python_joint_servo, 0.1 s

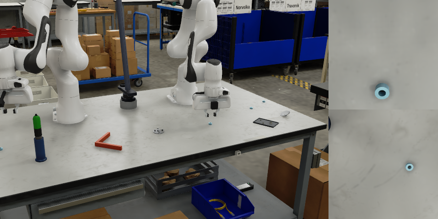R joints -53 -9 4 154 1 36 -27, 321 -672 186, 0 1 -100, -40 -92 0, 32. L joints 6 12 4 156 -5 12 -1, 448 288 58, 0 0 -100, 25 97 0, 32. Camera 1992 -767 749, -84 42 -34, 45 89 1
right.servo_j([-0.933, -0.161, 0.063, 2.687, 0.023, 0.623, -0.479])
right.gripper.move(0.032)
left.servo_j([0.102, 0.217, 0.065, 2.721, -0.083, 0.207, -0.013])
left.gripper.move(0.032)

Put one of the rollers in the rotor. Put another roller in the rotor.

right.servo_j([-0.961, 0.003, 0.031, 2.658, -0.003, 0.481, -0.472])
left.servo_j([0.101, 0.217, 0.066, 2.720, -0.082, 0.207, -0.014])
